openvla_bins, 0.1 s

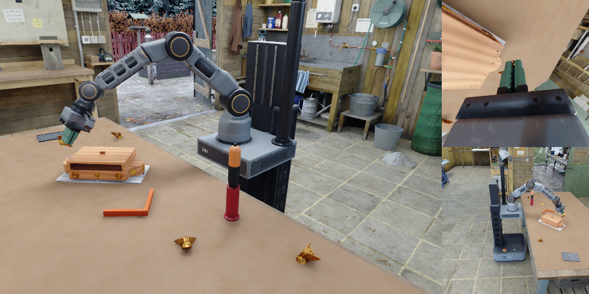R -535 -27 1028, -47 88 6, -49 -21 -84, 4. Base. Camera 549, 3 -92 -39

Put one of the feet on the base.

132 131 127 146 111 122 0 128 128 128
